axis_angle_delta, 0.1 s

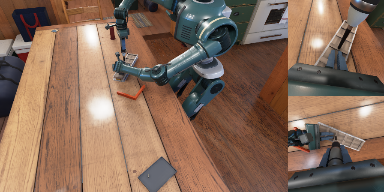R 427 -203 195, 1 0 -100, 5 -100 0, 30. L 443 -177 42, -21 -77 -61, -97 26 1, 10. Base. Camera 584 914 822, -18 -70 -69, -97 26 0

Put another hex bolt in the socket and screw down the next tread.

right position: 0.0 0.0 -0.4; rotation: 0.69 0.69 -0.22 0.2; gripper: 0.0
left position: 0.0 0.1 -0.4; rotation: 0.96 0.29 -0.02 0.5; gripper: 1.0
base: 0.0 0.0 0.0
